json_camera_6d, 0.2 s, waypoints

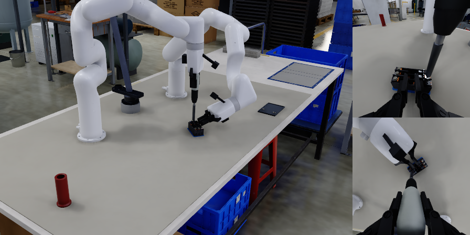R 83 -164 1692, 1 91 41, -32 39 -86, 36. L 128 12 1751, -86 45 -23, -42 -38 82, 13. Camera 788, 2 -91 -41
{"right": {"position": [0.083, -0.164, 1.692], "rotation": [0.946, 0.122, -0.301, -0.324, 0.391, -0.861], "gripper": 0.036}, "left": {"position": [0.128, 0.012, 1.751], "rotation": [-0.278, -0.809, -0.518, -0.420, -0.382, 0.823], "gripper": 0.013}}

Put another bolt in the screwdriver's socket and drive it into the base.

{"right": {"position": [0.084, -0.162, 1.692], "rotation": [0.946, 0.121, -0.301, -0.324, 0.392, -0.861], "gripper": 0.000}, "left": {"position": [0.128, 0.013, 1.751], "rotation": [-0.280, -0.808, -0.518, -0.420, -0.382, 0.823], "gripper": 0.013}}
